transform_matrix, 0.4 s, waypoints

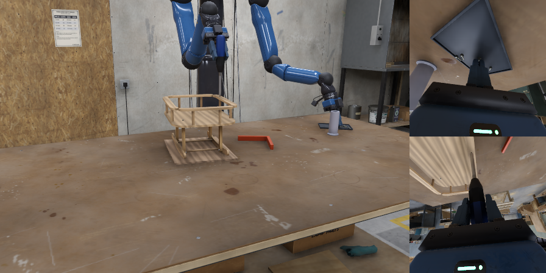R 651 -168 349, 62 5 -78, -8 100 0, 36. L 542 463 20, 39 17 -91, -40 92 0, 2. Base. Camera 1982 -561 406, -94 23 -26, 24 97 0
right matrix: -0.782 -0.083 0.618 0.651 -0.065 0.997 0.052 -0.168 -0.620 0.001 -0.784 0.349; gripper: 0.036
left matrix: -0.831 -0.402 0.385 0.542 -0.365 0.915 0.170 0.463 -0.421 0.001 -0.907 0.020; gripper: 0.002
base: 0.000 0.000 0.000

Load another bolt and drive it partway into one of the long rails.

right matrix: -0.781 -0.083 0.618 0.651 -0.065 0.997 0.052 -0.167 -0.621 0.000 -0.784 0.348; gripper: 0.000
left matrix: -0.831 -0.402 0.384 0.542 -0.365 0.916 0.170 0.463 -0.420 0.001 -0.907 0.018; gripper: 0.000
